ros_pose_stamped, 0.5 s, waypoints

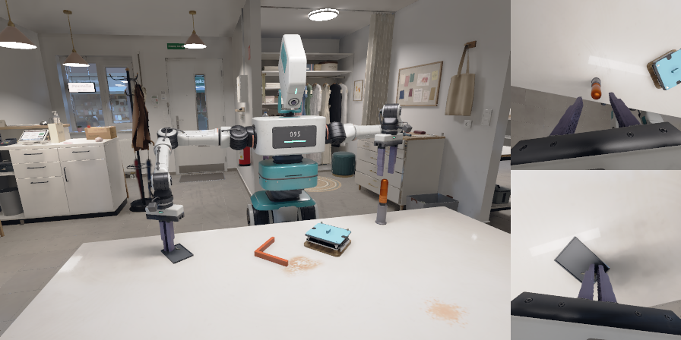R 324 -551 21, 0 1 -100, -41 -91 0, 8. L 273 371 239, 0 0 -100, 34 -94 0, 64. Base. Camera 1289 -387 535, -96 17 -24, 18 98 -2
right_pose: {position: {x: 0.3241, y: -0.5510, z: 0.0211}, orientation: {x: -0.977, y: 0.212, z: 0.002, w: 0.002}}
right_gripper: {position: 0.0083}
left_pose: {position: {x: 0.2729, y: 0.3714, z: 0.2389}, orientation: {x: -0.985, y: -0.172, z: 0.001, w: 0.001}}
left_gripper: {position: 0.0636}
base: {forward: 0.0000, left: 0.0000, turn_left: 0.000}

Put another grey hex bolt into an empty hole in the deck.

right_pose: {position: {x: 0.3342, y: -0.5134, z: 0.0893}, orientation: {x: -0.928, y: 0.367, z: 0.037, w: 0.042}}
right_gripper: {position: 0.0004}
left_pose: {position: {x: 0.2728, y: 0.3717, z: 0.2390}, orientation: {x: -0.985, y: -0.173, z: 0.001, w: 0.000}}
base: {forward: 0.0003, left: 0.0000, turn_left: 0.000}
